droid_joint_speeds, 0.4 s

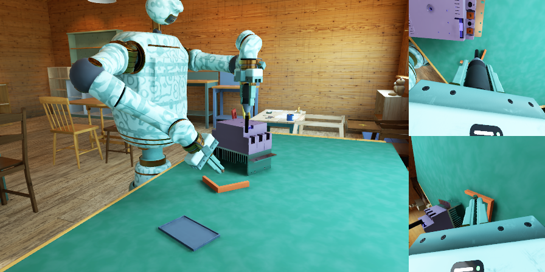R joints 75 71 -107 109 90 -20 63, 448 -265 106, 40 53 -74, -28 -70 -65, 4. L joints 87 -4 -69 71 126 -136 -3, 482 -63 308, 0 -1 -100, 82 -57 0, 37. Torso joints 356. Base. Camera 800 -1144 445, -41 88 -23, 91 41 -1

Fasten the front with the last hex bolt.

[-0.98, -0.15, 0.97, 0.15, -1.99, 0.40, 0.29, 1.00, 0.00, 0.00, 0.00, 0.00, 0.00, 0.00, 0.00, 0.76, 0.000, 0.000, 0.000, 0.000]
